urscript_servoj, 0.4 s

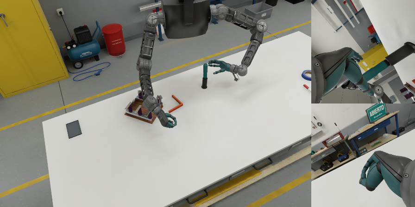R joints 33 20 -17 58 79 -44 8, 705 -186 156, 9 85 -52, 99 -14 -5, 0, tips 18 39 106, 19 50 107, 7 44 70, -10 40 62. L joints 16 68 -60 106 -36 83 -31, 238 167 184, 5 -100 -3, 100 5 4, 96, tips 15 12 123, 21 -105 124, 4 -106 125, -13 -107 122. Torso joints 425. Base. Camera 1664 -324 1340, -70 1 -71, 10 99 -8
servoj([0.5758, 0.3496, -0.3044, 1.0141, 1.3856, -0.7629, 0.1446]) # right
rq_move(255) # right
set_thumb([0.018, 0.039, 0.106]) # right
set_index([0.019, 0.050, 0.107]) # right
set_middle([0.007, 0.044, 0.070]) # right
set_ring([-0.010, 0.040, 0.062]) # right
servoj([0.2838, 1.1941, -1.0465, 1.8544, -0.6232, 1.4423, -0.5477]) # left
rq_move(0) # left
set_thumb([0.015, 0.012, 0.123]) # left
set_index([0.021, -0.105, 0.124]) # left
set_middle([0.004, -0.106, 0.125]) # left
set_ring([-0.013, -0.107, 0.122]) # left
set_torso([0.425])
set_base([0.000, 0.000, 0.0000])

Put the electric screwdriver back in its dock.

servoj([0.5750, 0.3570, -0.3071, 1.0338, 1.3760, -0.7672, 0.1679]) # right
set_thumb([0.017, 0.040, 0.106]) # right
set_index([0.019, 0.049, 0.107]) # right
set_ring([-0.010, 0.040, 0.063]) # right
servoj([0.2846, 1.1930, -1.0468, 1.8543, -0.6239, 1.4423, -0.5470]) # left
set_index([0.021, -0.106, 0.124]) # left
set_base([0.000, 0.000, 0.0003])
